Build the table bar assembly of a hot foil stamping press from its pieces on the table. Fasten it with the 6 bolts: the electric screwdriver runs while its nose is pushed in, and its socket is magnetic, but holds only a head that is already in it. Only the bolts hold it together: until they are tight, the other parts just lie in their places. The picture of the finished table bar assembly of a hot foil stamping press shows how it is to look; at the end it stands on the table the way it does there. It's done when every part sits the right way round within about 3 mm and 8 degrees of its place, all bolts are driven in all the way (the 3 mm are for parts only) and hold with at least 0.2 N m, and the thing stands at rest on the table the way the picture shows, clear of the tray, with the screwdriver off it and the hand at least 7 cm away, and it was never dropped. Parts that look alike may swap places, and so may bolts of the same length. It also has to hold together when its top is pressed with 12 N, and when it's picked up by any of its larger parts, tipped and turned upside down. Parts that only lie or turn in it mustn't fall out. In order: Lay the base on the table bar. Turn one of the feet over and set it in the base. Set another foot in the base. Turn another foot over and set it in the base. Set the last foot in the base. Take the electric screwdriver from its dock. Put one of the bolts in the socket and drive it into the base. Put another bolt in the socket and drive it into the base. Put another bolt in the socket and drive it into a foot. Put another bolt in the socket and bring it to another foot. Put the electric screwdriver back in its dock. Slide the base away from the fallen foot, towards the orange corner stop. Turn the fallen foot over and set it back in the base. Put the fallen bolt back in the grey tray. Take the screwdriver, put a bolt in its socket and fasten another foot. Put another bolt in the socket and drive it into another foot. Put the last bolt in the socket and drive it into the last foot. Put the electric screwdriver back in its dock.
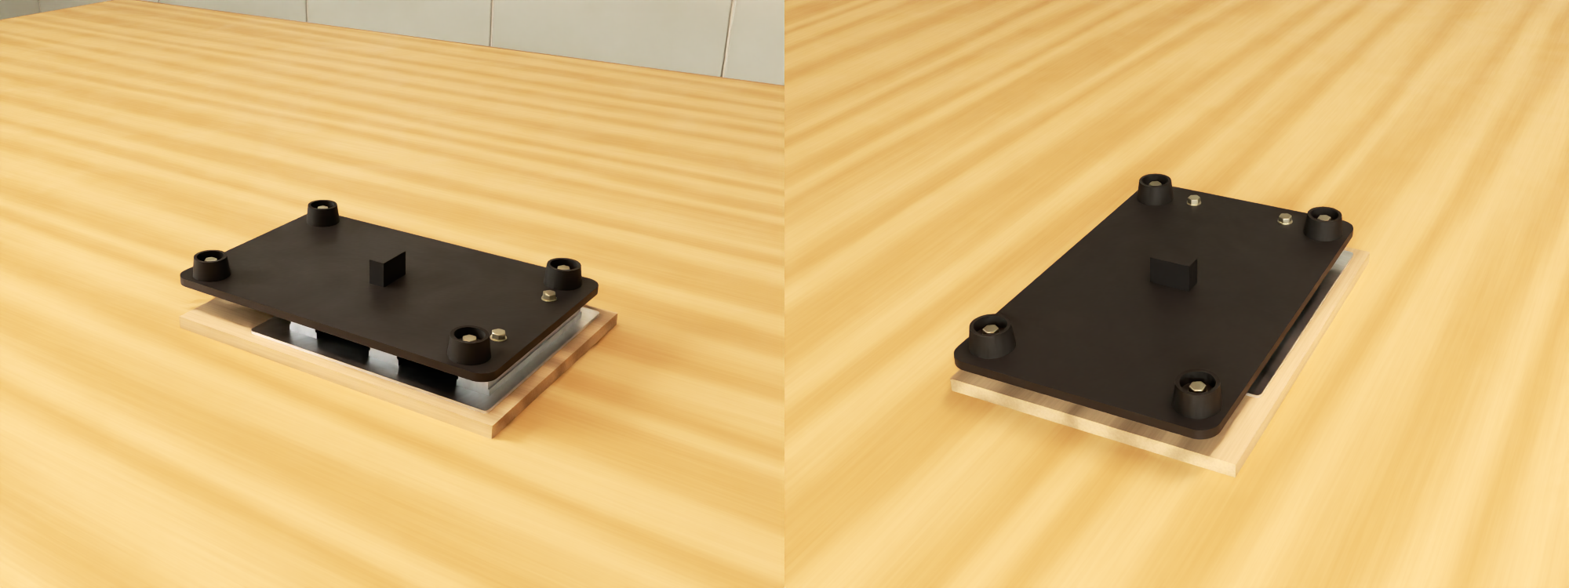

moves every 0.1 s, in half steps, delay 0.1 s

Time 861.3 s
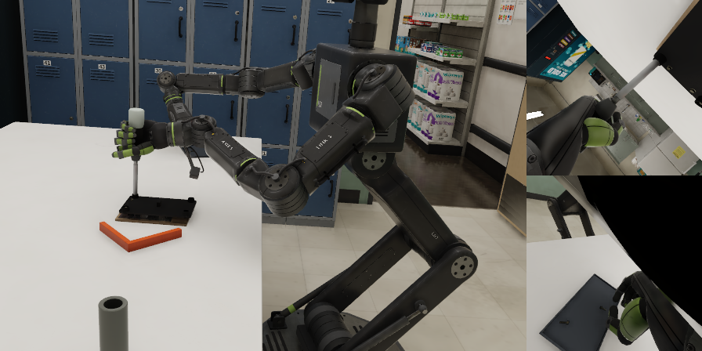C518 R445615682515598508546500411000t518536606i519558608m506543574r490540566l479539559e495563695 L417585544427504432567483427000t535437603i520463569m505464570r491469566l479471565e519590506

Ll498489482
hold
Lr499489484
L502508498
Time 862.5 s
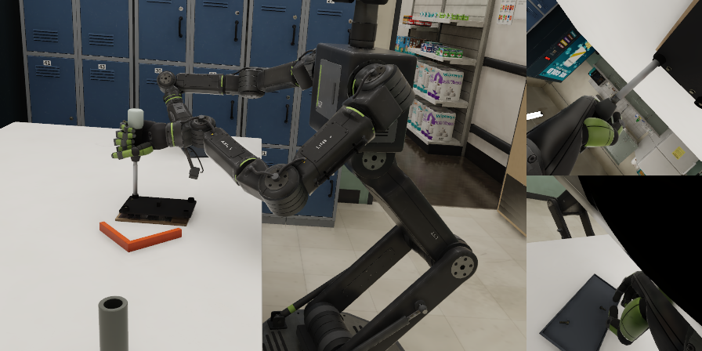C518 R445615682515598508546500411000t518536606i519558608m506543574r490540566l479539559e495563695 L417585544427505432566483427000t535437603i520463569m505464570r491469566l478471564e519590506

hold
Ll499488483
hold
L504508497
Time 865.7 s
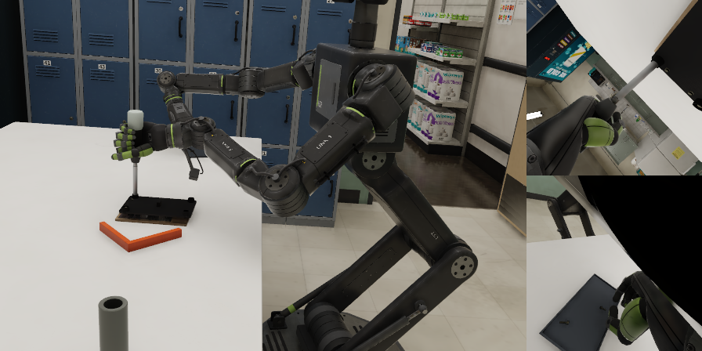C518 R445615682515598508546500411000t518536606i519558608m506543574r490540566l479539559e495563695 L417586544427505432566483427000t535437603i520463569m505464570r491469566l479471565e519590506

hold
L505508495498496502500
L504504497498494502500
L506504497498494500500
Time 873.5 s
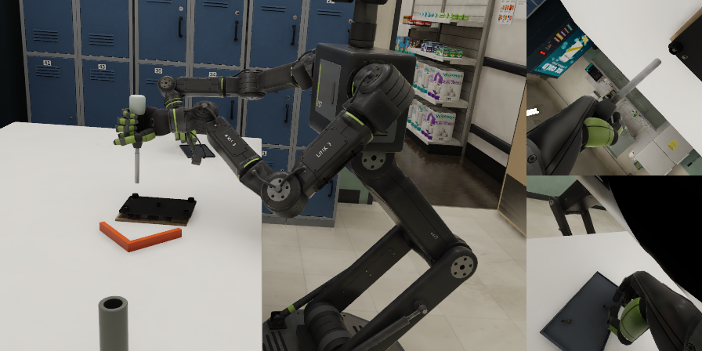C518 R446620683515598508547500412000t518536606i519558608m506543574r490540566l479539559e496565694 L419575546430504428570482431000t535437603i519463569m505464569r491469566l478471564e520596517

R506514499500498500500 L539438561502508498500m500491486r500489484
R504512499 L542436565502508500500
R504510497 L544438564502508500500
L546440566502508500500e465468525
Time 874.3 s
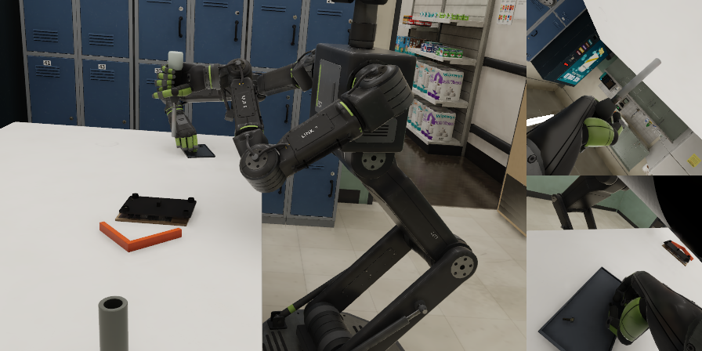C518 R447625682515598508549500413000t518536606i519558608m506543574r490540566l479539559e496567694 L438550576421505439560483422000t535437603i520463569m505464569r491469566l478471564e504579527

L533470548502506498500e467440513
L525476535l499488483e475450510
L520482523502502500500e483462508
L510490511
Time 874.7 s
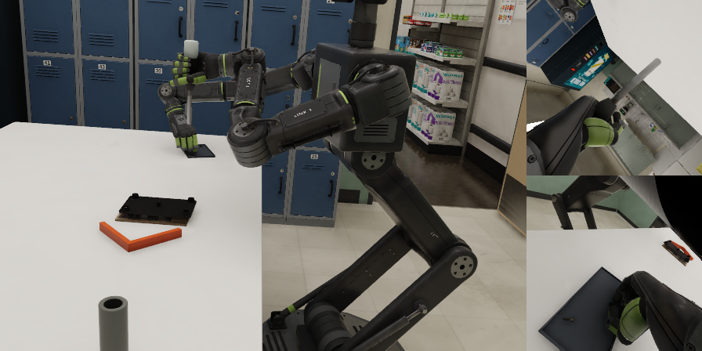C518 R447625682515598508549500413000t518536606i519558608m506543574r490540566l479539559e496567694 L444545586419505441557483420000t535437603i520463569m505464569r491469566l479471564e499568529

Li501493489
L502496498502500498500
L504496497
hold
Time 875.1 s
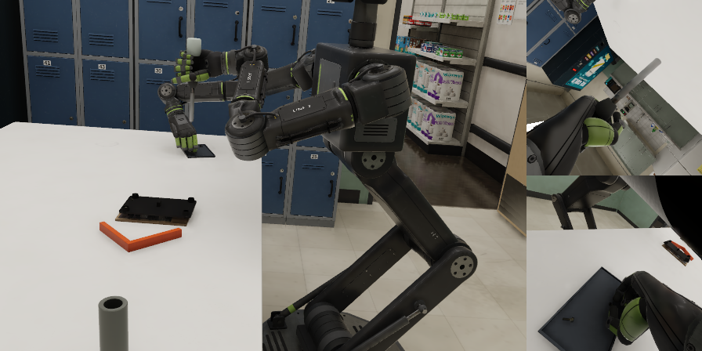C518 R447625682515598508549500413000t518536606i519558608m506543574r490540566l479539559e496567694 L444544587419505442557483420000t535437603i520463569m505464569r491469566l479471564e499568529

hold
R502498500 Lr498489484
hold
R502500500
hold
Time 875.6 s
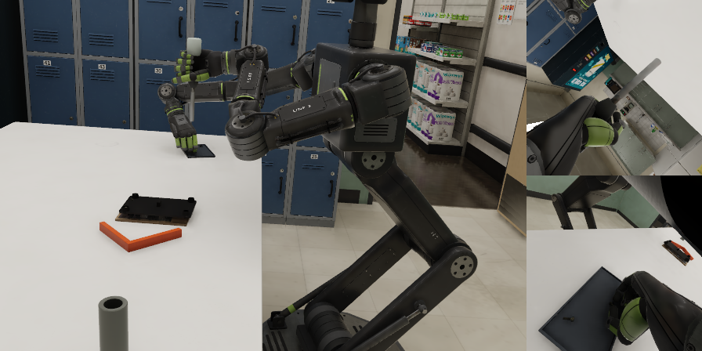C518 R446625683515598508549500413000t518536606i519558608m506543574r490540566l479539559e496567693 L445544587419506442557483419000t535437603i520463569m505464569r491469566l479471564e499568529

R504500499
Ri500499500
Rt500501500 Lr499489484
Rt500503499i500497499m500500497r500500497l500501498
Rl500500497
Rm501500497r500500497
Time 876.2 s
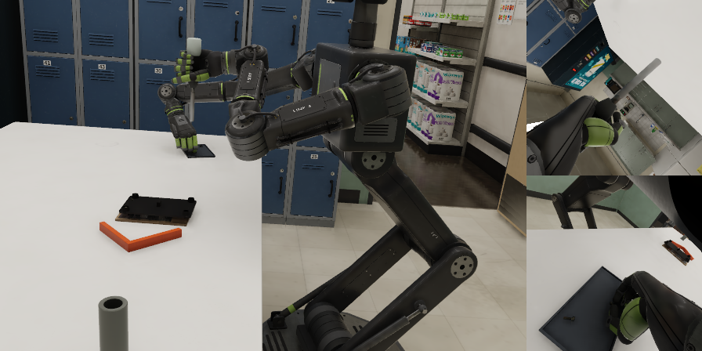C518 R447626683515598508549500413000t518537605i519556607m506543572r490540564l479539558e496567693 L445544587419506442557483419000t535437603i520463569m505464569r491469566l479471564e499568529

Rt500502500m501500497r500500497l500500498
Ri500499500m500500497r500500497l501501498 Li500493489
Rm500500497r500500497l501501498
Rt500501500i500498500m500500497r500501498l500501498
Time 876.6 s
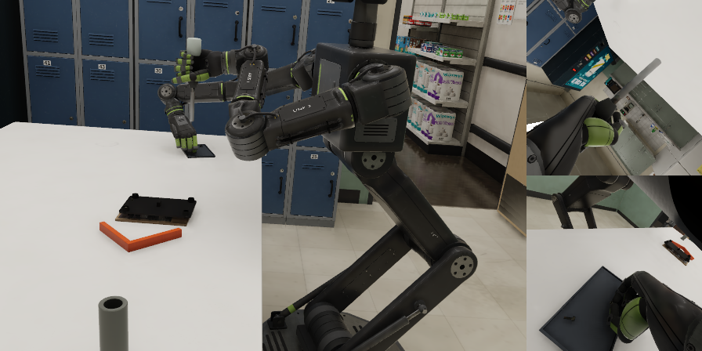C518 R447626683515598508549500413000t518540605i519555606m507543568r490540561l479540555e496567693 L445544587419506442557483419000t535437603i520463569m505464569r491469566l479471564e499568529

Rt500501500m500501498r500501498
R502500498 Li501493489
Rt500502500r500501499l500501499
hold
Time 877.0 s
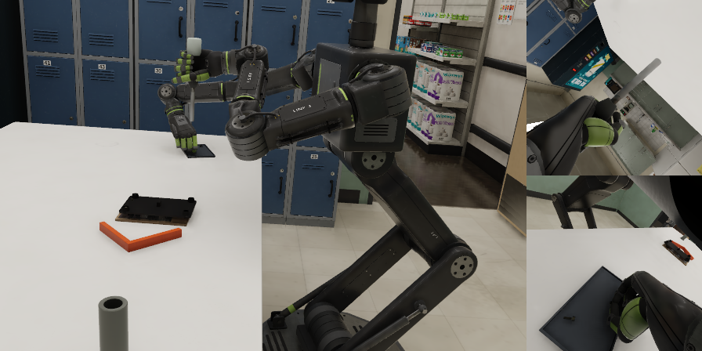C518 R447626683515598508549500413000t518540605i519554606m507544566r490541559l479540553e496567693 L445544587419506442557483419000t535437603i520463569m505464569r491469566l479471564e499568529

hold
Ri500498500
Re502534484
hold
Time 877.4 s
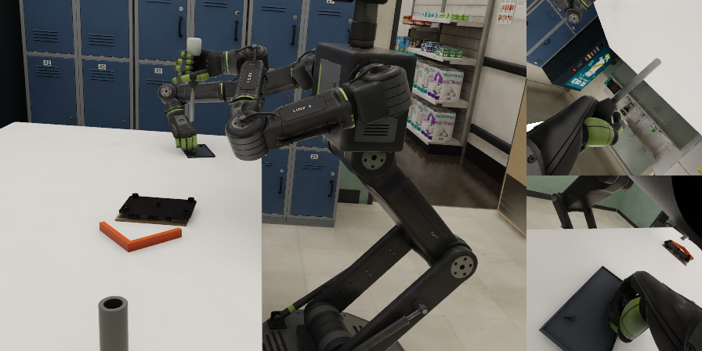C518 R446625683515599509549500413000t518540605i519554607m507544566r490542558l478541553e496567693 L445544587419506442557483419000t535437603i520463569m505464569r491469566l479471564e499568529

R504498499t500502499i500498499m500500499 Lm500491487
R504490499r500500499 Li502493489r500489483
R504482499t500503499
R504474499e501484510 Ll498489483
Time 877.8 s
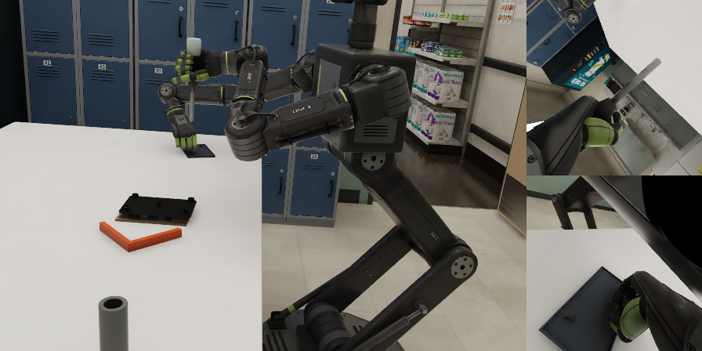C518 R446625683515598508549500413000t518540605i519553607m507544565r490542558l478541553e496571692 L444544587419506442557483420000t535437603i520463569m505464569r491469566l479471564e499568530

R504468497i500497499
R503462493e500478512 Lr499489484
R503462481e500476512
R507472463i501497498e504482512 Lm500492486
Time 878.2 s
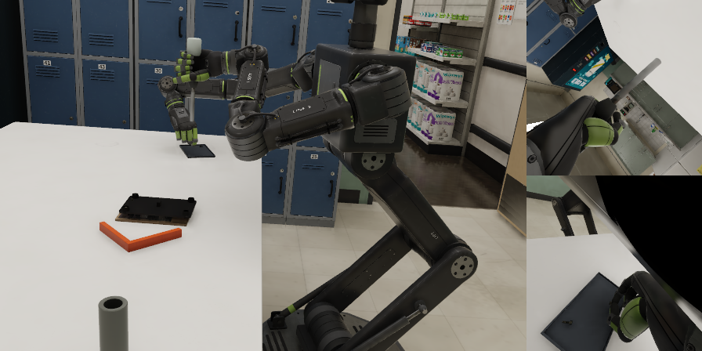C518 R447618682515598509549500413000t518540606i519553608m507544565r490542558l478541552e497567694 L445544587419506442557483419000t535437603i520463569m505464570r491469566l478471564e499568530

R510484446 Li501493489l499488483
R512490440
R508492446t500503498
R506496457
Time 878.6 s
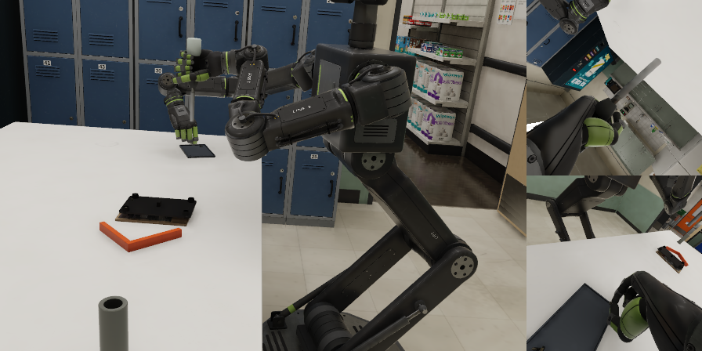C518 R448615670515598509549500413000t518540606i519553607m507544565r490542558l478541552e498566696 L445544587419506442557483420000t535437603i520463569m505464570r491469566l479471564e499568530

R506496471 Lr498489484
R506496485
Lm500492485
hold
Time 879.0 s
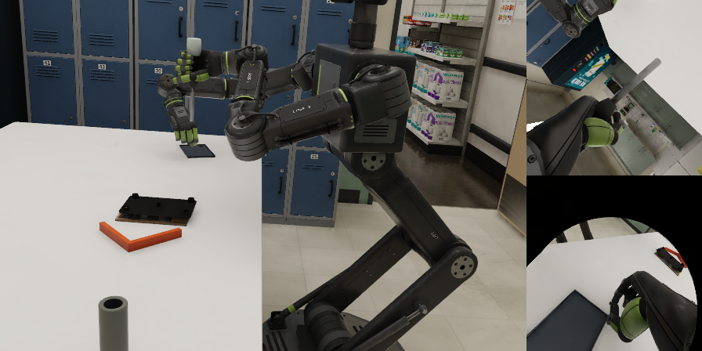C518 R449615666515598509549500413000t518540606i519553607m507544565r490542558l478541552e498567695 L445544587419506442557483419000t535437603i520463569m505464569r491469566l479471564e499568530

hold
hold
Li500492490
Lr499489484
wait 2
Rt501503499 Li501493489
hold
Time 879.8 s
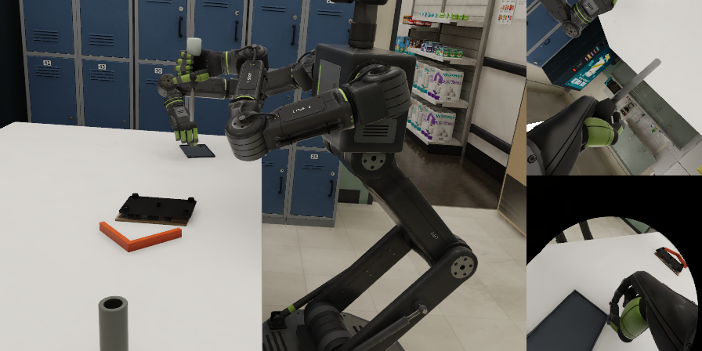C518 R449615666515598508549500413000t518540606i519553607m507544565r490542558l478541552e498567695 L445544587419506442557483419000t535437603i519463569m505464569r491469566l479471564e499568530

hold
hold
hold
Li502493489
Lm500491486
hold
Ll499488483
hold
hold
Lr500488485
hold
hold
hold
Li501493489
Lr499489484
hold
hold
Lr498489485
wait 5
Li500493490
hold
Lr499489484
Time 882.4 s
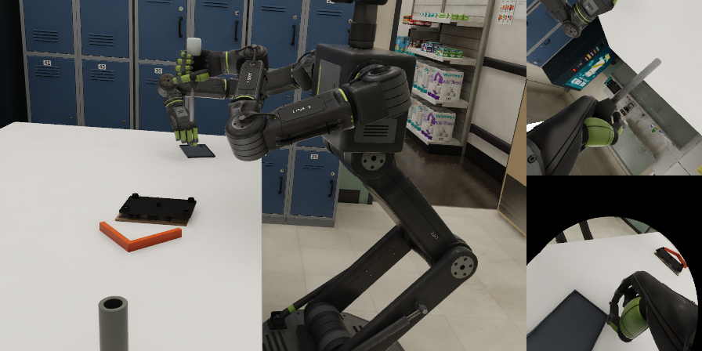C518 R449615666515598508549500413000t518540606i519553607m507544565r490542558l478541552e498567695 L445544587419506442557483419000t535437603i519463569m505464569r491469566l479471564e499568530

R501496494502504498500
R502492488505508493500
R503486479507512489500e486490490 Li501493489
R502482473508518485500
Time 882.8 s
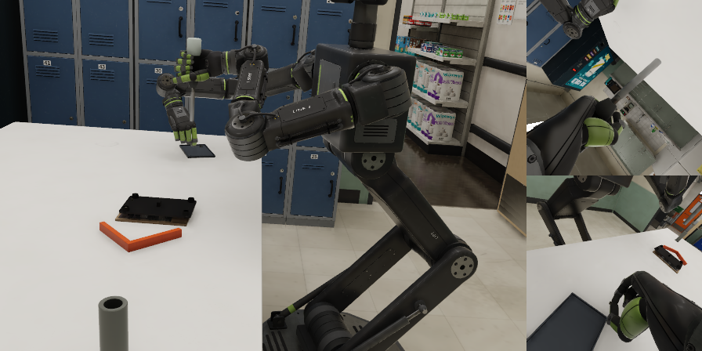C518 R449614664519598510545500411000t518540606i519553607m507544565r490542558l478541552e497567695 L445544587419506442557483419000t535437603i519463569m505464569r491469566l479471564e499568530

R504480469509522480500e480490485
R505480463509522477500
R505478463508524475500
R507478465508524475500 Lm500491487
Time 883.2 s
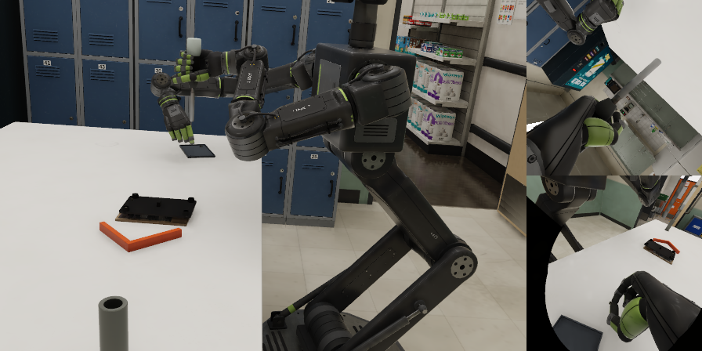C518 R450609656539591511528500404000t518540606i519553607m507544565r490542558l478541552e492565690 L445544587419506442557483419000t535437603i520463569m505464569r491469566l479471564e499568530

R505478467506524475500e484490486 Li502493489
R503480467505524475500
R503480467505524475500
R505480465502524473500
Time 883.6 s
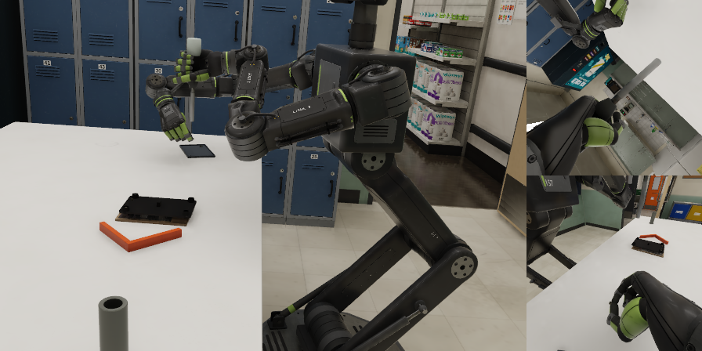C518 R451606650556583507512500401000t518540606i519553607m507544565r490542558l478541552e490564688 L445544587419506442557483419000t535437603i520463569m505464569r491469566l479471564e499568530

R507480467500526474500
R509480466500526474500
R509480466498524474500
R509480464498524474500
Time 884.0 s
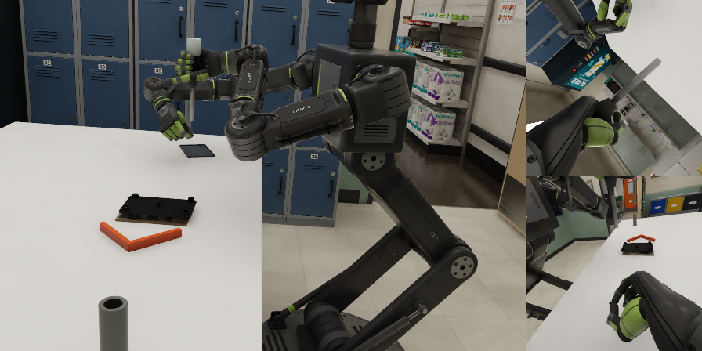C518 R453601641573568493491500400000t518540606i519553607m507544565r490542558l478541552e489566686 L445544587419506442557483419000t535437603i520463569m505464569r491469566l479471564e498568530

R507480463496524474500
R505482465494524475500e506506501 Li501493490m500491486
R507482465495524477500
R509482466495524477500
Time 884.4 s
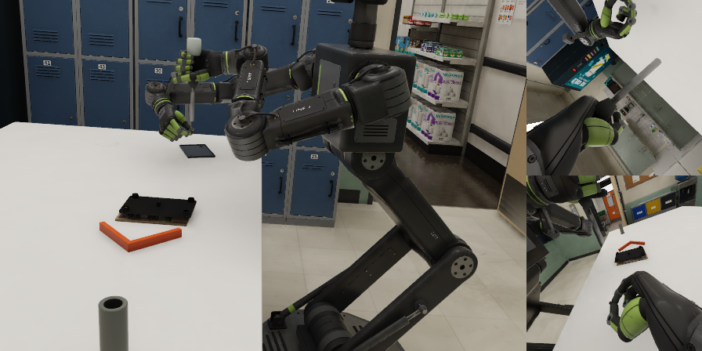C518 R453597634582554479475500403000t518540606i519553607m507544565r490542558l478541552e490568686 L445544587419506442557483419000t535437603i520463569m505464569r491469566l479471564e499568530

R509484466493524477500 Lr500489484
R507484465491522477500
R507486465489522477500 Ll498489483
R509490464489522479500 Lr499489484
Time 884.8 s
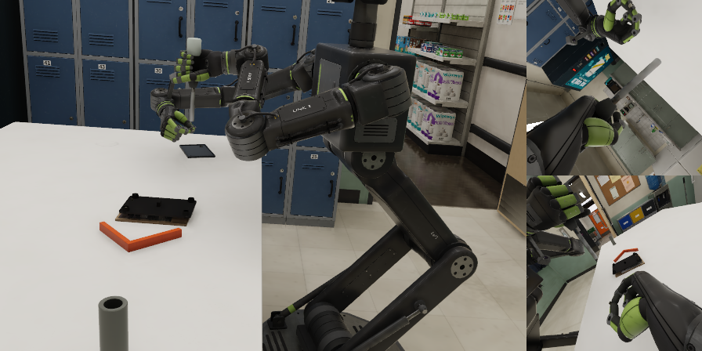C518 R455593624585535459457500410000t518540606i519553607m507544565r490542558l478541552e494572688 L445544587419506442557483419000t535437603i520463569m506464569r491469566l479471564e499568530

R509490466489522479500
R509490466489522479500
R509490464487522482500
R509492464487522482500e529528508
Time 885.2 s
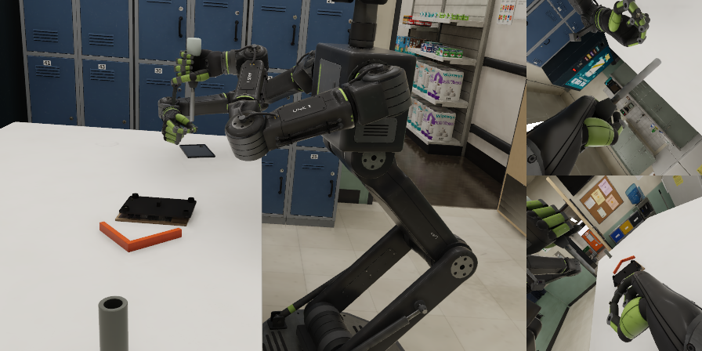C518 R456591617581520445444500417000t518540606i519553607m507544565r490542558l478541552e498575691 L445544587419506442557483419000t535437603i520463569m506464569r491469566l478471564e499568530

R509492466487522482500e531536504 Ll499488483
R509490466488520484500e532538499
R509488466486520486500e532538495 Li500493489l500488483
R510490468486518486500e533540493 Ll499488483
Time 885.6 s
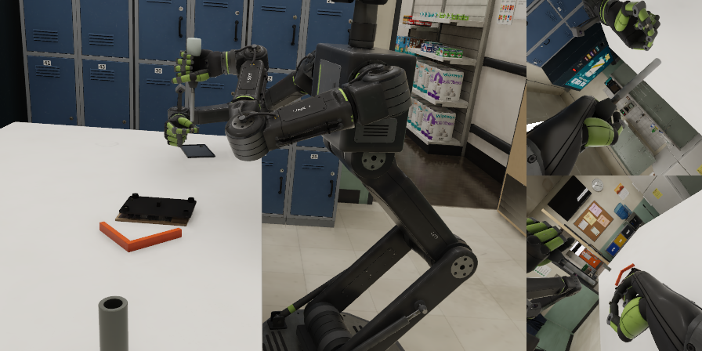C518 R457588609572502431431500428000t518540606i519553607m507544565r490542558l478541552e507584692 L445544587419506442557483419000t535437603i520463569m506464569r491469566l479471564e499568530

R510492470486518486500e535542491
R510494472486518488500e536542487
R508492473486516488500e536542481 Lr498489484
R506492473486516490500e535542477
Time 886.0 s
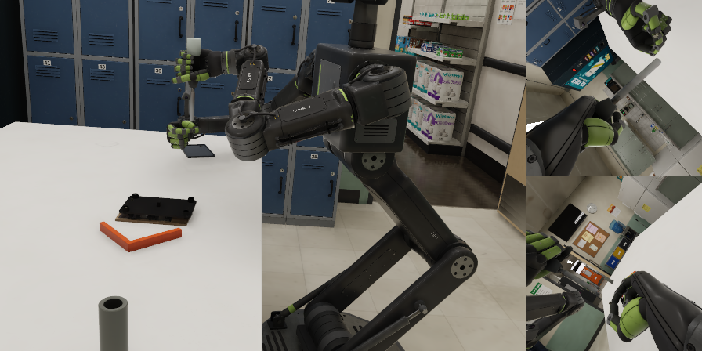C518 R458587603563489423423500437000t518540606i519553607m507544565r490542558l478541552e513591690 L445544587419506442557483419000t535437603i519463569m506464569r491469566l479471564e499568530

R506492473486516490500 Li501493490
R508492473486516490500 Lr499489484
R507492477489514492500
R505494481491510493500
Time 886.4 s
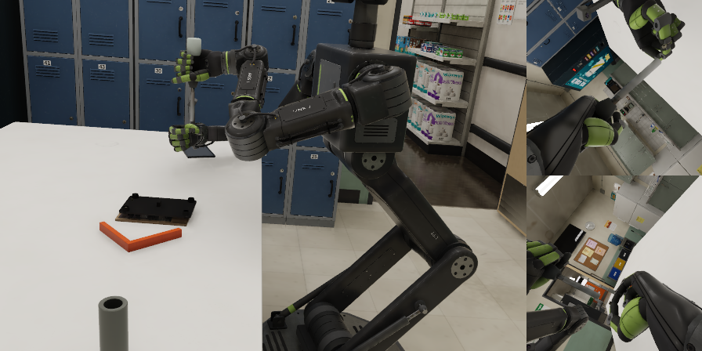C518 R458585597552476418416500446000t518540606i519553607m507544565r490542558l478541552e520598686 L445544587419506442557483419000t535437603i520463569m505464569r491469566l479471564e499568530

R504496487493506497500
hold
Rt501504498 Li502493489
hold
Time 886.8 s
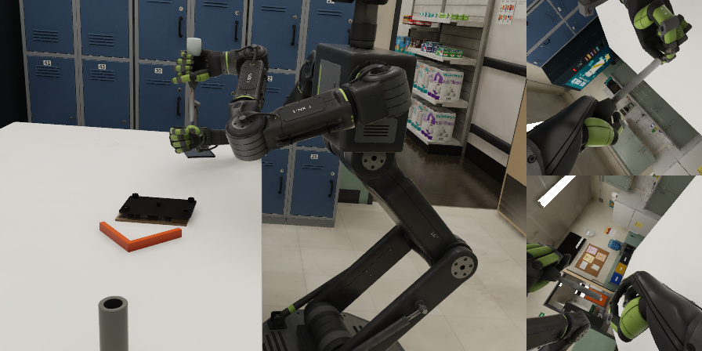C518 R458584595548472417414500449000t518540606i519553607m507544565r490542558l478541552e522601684 L445544587419506442557483419000t535437603i520463569m505464569r491469566l479471564e499568530

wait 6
Ll498489483
hold
Li501493490
hold
hold
hold
hold
Ll499488483
Lr500489484
L502500498e497494494
L502506498e497490490
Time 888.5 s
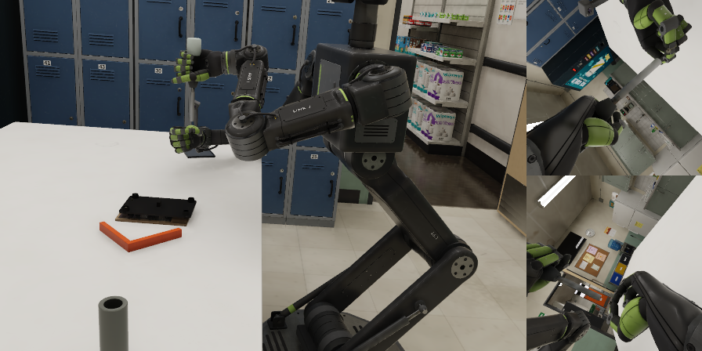C518 R458584595549472417414500449000t518541606i519553607m507544565r490542558l478541552e522601684 L445544587419506442557483419000t535437603i520463569m505464569r491469566l478471564e499568530

L502508498r499489484e498490488
L502508500e499490490
L504506499m499492485l499488483
R504496499 Li500493489
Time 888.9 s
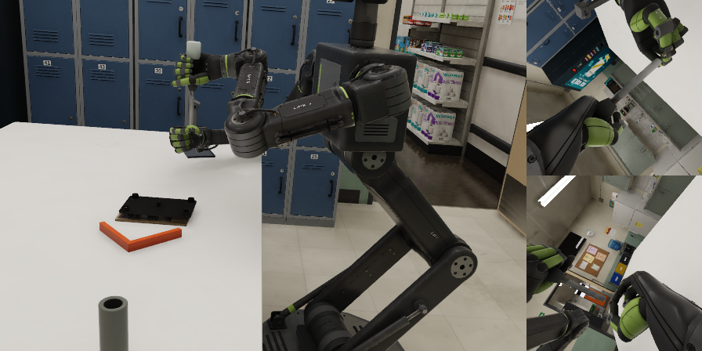C518 R458584595549472417414500449000t518541606i519553607m507544565r490542558l478541552e522601684 L444547587419505442557483419000t535437603i520463569m505464569r491469566l479471564e498566527

hold
hold
R502498498 L502496498m500491486
hold
hold
Li501493489
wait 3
Lm500491486
Li502493490
Lr498489484
hold
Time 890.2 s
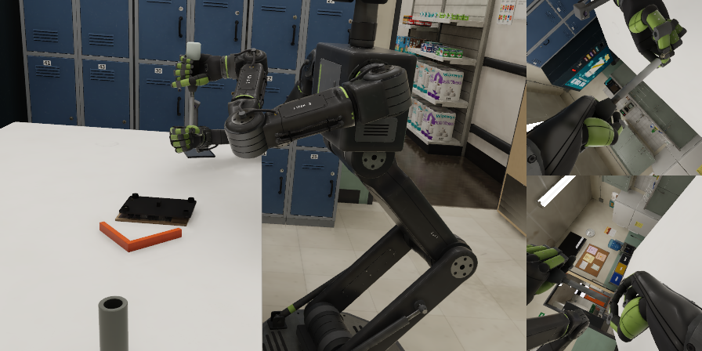C518 R459584595549472417414500449000t518541606i519553607m507544565r490542558l478541552e522601684 L444547587419506442557483419000t535437603i520463569m505464569r491469566l479471564e498566527

hold
Ri500497499 Lr499489484
L504500499e497494496
L504506499
L504506499e497488492
L504504499
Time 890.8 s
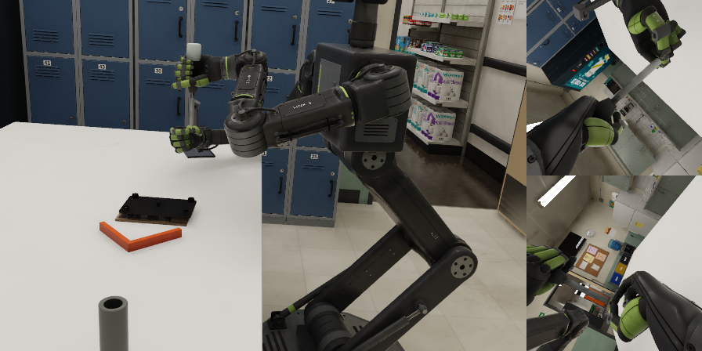C518 R459584595549472417414500449000t518540606i519553608m507544565r490542558l478541552e522601684 L445548587419506442557483419000t535437603i520463569m505464569r491469566l479471564e498564526

L504500497i501493490e497488494
L504502499
hold
L502498500
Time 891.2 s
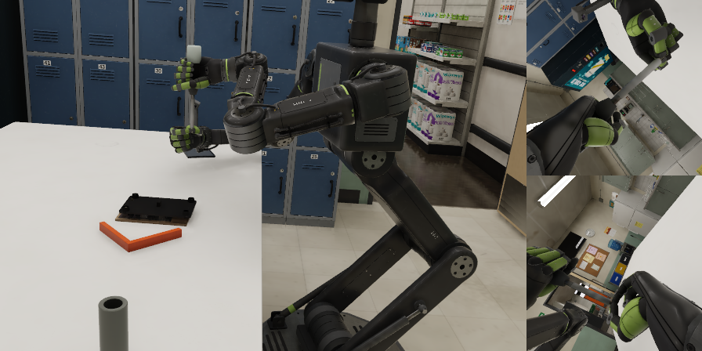C518 R459584595549472417414500449000t518540606i519553608m507544565r490542558l478541552e522600684 L445549587419506442557483419000t535437603i520463569m505464569r491469566l479471564e497563525

L500498498m501491487
L499498496
L501498494
L503498493500500502500
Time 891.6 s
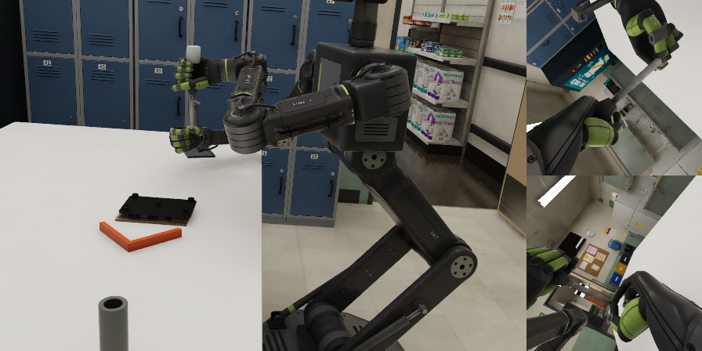C518 R458584595548472417414500449000t518541606i519553608m507544565r490542558l478541552e522601684 L444549587419506442557483419000t535437603i520463569m506464569r491469566l479471564e497563525

hold
L506498497m500491487
L506498499
L505498503
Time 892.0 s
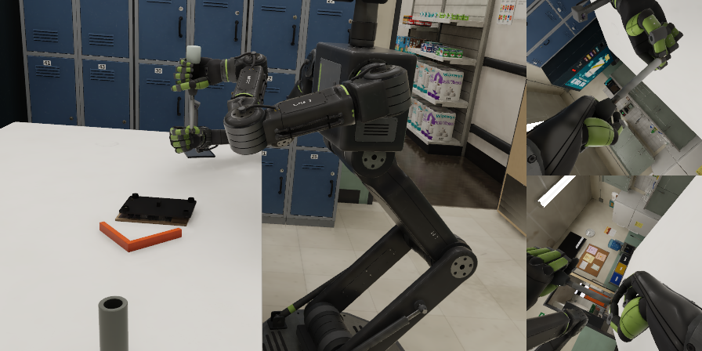C518 R459584595549472417414500449000t518541606i519553608m507544565r490542558l478541552e522601683 L445549587419506442557483419000t535437603i520463569m506464569r491469566l479471564e498563525

hold
hold
Li500493489
Lm499491486
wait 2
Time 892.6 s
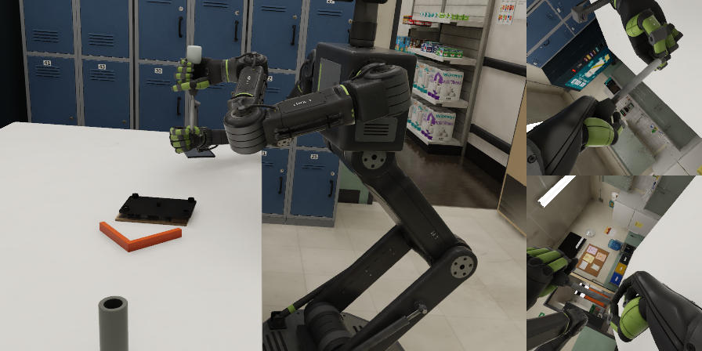C518 R459584595548472417414500449000t518540606i519553608m507544565r490542558l478541552e522601684 L445549587419505442557483419000t535437603i519463569m505464569r491469566l479471564e498563525

Lr500489484
hold
Li501493489
hold
Lm500491486r499489484
L502498498
Li502493490
L499500496
Lm501491487
L501498496
hold
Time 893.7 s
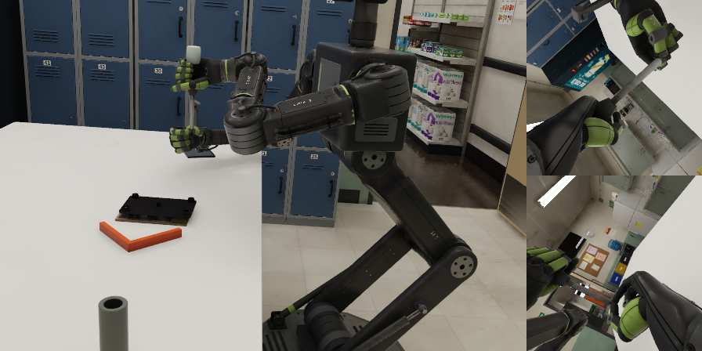C518 R458584595548472417414500449000t518541606i519553608m507544565r490542558l478541552e522601683 L444549587419506442557483419000t535437603i520463569m506464569r491469566l479471564e498563525

hold
L502498498
hold
hold
L502498498m500491486
Li501493490
hold
Lm499491487
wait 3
L503498495
L505498495
hold
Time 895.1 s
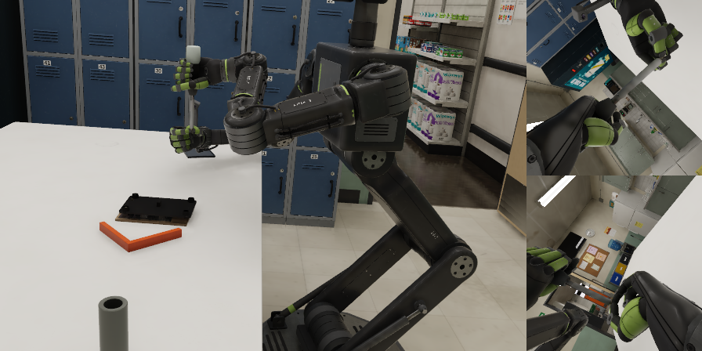C518 R459584595549472417414500449000t518541606i519553608m507544565r490542558l478541552e522601683 L445549586419506442557483419000t535437603i520463569m505464569r491469566l479471564e498563525

L504496499
L505496503i500493489m500491486
L505498503r498489484
L503498504l498489484
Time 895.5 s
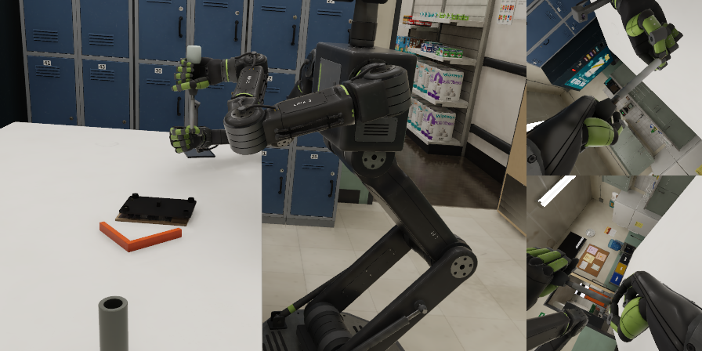C518 R459584595549472417414500449000t518540606i519553608m507544565r490542558l478541552e522601684 L445549587419506442557483419000t535437603i520463569m505464569r491469566l479471564e498563525

L501498504
L498496500r499489484
Li501493489
L499496496
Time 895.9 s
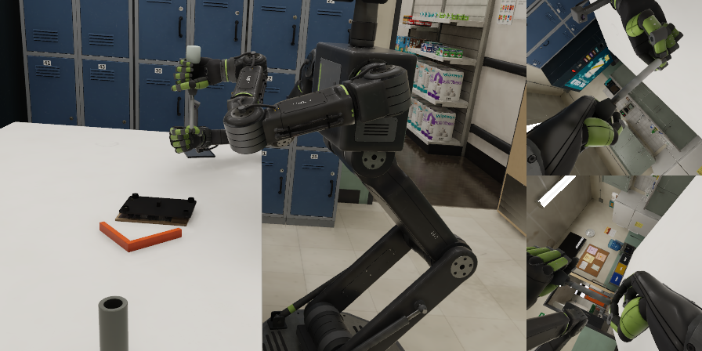C518 R458584595548472417414500450000t518541606i519553608m507544565r490542558l478541552e522600684 L444549587419506442556483419000t535437603i519463569m505464569r491469566l478471564e497563526

L501498494m501491486
L501498494l499488483
Li502493490
Ll500488483
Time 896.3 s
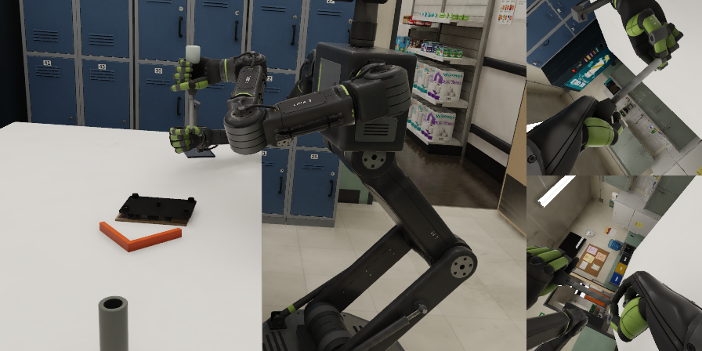C518 R458584595549472417414500449000t518541606i519553608m507544565r490542558l478541552e522601683 L444549587419506442556483419000t535437603i520463569m506464569r491469566l478471564e498563525

hold
Lr500489484
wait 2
Lr499489484
Lm500491487
hold
Rt502505497i501496497 Li501492490l498489483
Rt502510494i502491494m500500501
Rt503515490i503486491 Lm499491487
Rt503516489i503485490m500501499r500501499l500500499
Rm500501498
